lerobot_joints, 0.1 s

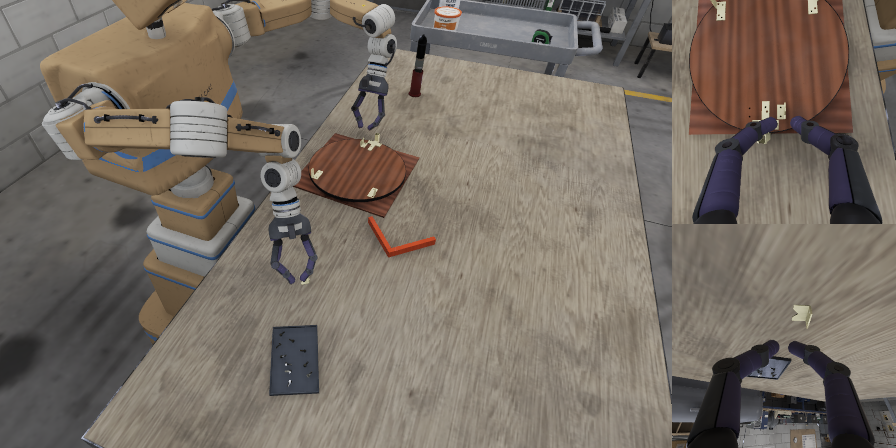R joints 109 3 -127 93 -77 -4 141, 463 -234 43, 29 -40 -87, 80 60 0, 10, tips 0 -14 146, 0 13 146. L joints 103 58 -107 78 -71 35 110, 424 363 80, 0 -50 -87, -100 7 -4, 15, tips 0 16 146, 0 -15 146. Torso joints 401. Base. Camera 758 -761 824, -25 65 -71, 93 37 1
{"right_j1.pos": 109.3, "right_j2.pos": 2.8, "right_j3.pos": -126.7, "right_j4.pos": 93.2, "right_j5.pos": -77.4, "right_j6.pos": -4.3, "right_j7.pos": 141.1, "right_grip.pos": 8, "right_thumb_x.pos": 0.0, "right_thumb_y.pos": -13.7, "right_thumb_z.pos": 145.8, "right_index_x.pos": 0.0, "right_index_y.pos": 12.7, "right_index_z.pos": 146.2, "left_j1.pos": 103.4, "left_j2.pos": 58.0, "left_j3.pos": -107.2, "left_j4.pos": 78.4, "left_j5.pos": -70.6, "left_j6.pos": 34.8, "left_j7.pos": 109.9, "left_grip.pos": 12, "left_thumb_x.pos": 0.0, "left_thumb_y.pos": 15.9, "left_thumb_z.pos": 145.6, "left_index_x.pos": 0.0, "left_index_y.pos": -15.4, "left_index_z.pos": 146.4, "t1.pos": 400.6, "forward.pos": 0.0, "left.pos": 0.0, "turn_left.pos": 0.0}

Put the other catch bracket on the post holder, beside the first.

{"right_j1.pos": 109.4, "right_j2.pos": 2.8, "right_j3.pos": -126.6, "right_j4.pos": 93.1, "right_j5.pos": -77.4, "right_j6.pos": -4.3, "right_j7.pos": 141.0, "right_grip.pos": 8, "right_thumb_x.pos": 0.0, "right_thumb_y.pos": -13.4, "right_thumb_z.pos": 145.2, "right_index_x.pos": 0.0, "right_index_y.pos": 13.1, "right_index_z.pos": 146.3, "left_j1.pos": 103.4, "left_j2.pos": 58.0, "left_j3.pos": -107.3, "left_j4.pos": 78.4, "left_j5.pos": -70.6, "left_j6.pos": 34.8, "left_j7.pos": 109.8, "left_grip.pos": 12, "left_thumb_x.pos": 0.0, "left_thumb_y.pos": 16.0, "left_thumb_z.pos": 145.6, "left_index_x.pos": 0.0, "left_index_y.pos": -15.2, "left_index_z.pos": 146.5, "t1.pos": 400.6, "forward.pos": 0.0, "left.pos": 1.4, "turn_left.pos": 0.0}
